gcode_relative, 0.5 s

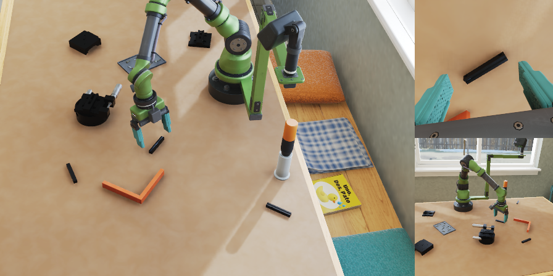R 290 250 44, -15 10 -98, -85 -52 8, 90. Camera 364 1585 1354, -13 -70 -70, -99 14 4

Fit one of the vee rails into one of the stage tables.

G91 G1 X0.3 Y-0.6 Z-12.0 A4.1 B-2.4 C20.5 S90.0
